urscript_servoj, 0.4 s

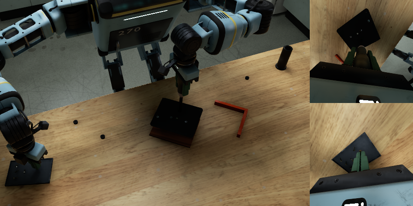R joints 108 75 -85 90 -93 82 -123, 491 -513 37, 0 0 -100, 66 75 0, 2. L joints 129 16 -83 96 -81 98 -4, 478 21 204, 0 0 -100, -100 -9 0, 35. Torso joints 344. Camera 1156 -321 1022, -61 22 -77, 35 94 -1
servoj([1.8872, 1.3021, -1.4899, 1.5677, -1.6223, 1.4231, -2.1501]) # right
rq_move(251) # right
servoj([2.2569, 0.2820, -1.4507, 1.6704, -1.4214, 1.7123, -0.0715]) # left
rq_move(175) # left
set_torso([0.344])

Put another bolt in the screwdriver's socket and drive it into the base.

servoj([1.8911, 1.3582, -1.4257, 1.8059, -1.5441, 1.4220, -1.7778]) # right
rq_move(255) # right
servoj([2.2633, 0.2820, -1.4486, 1.6696, -1.4166, 1.7163, -0.0338]) # left
rq_move(255) # left
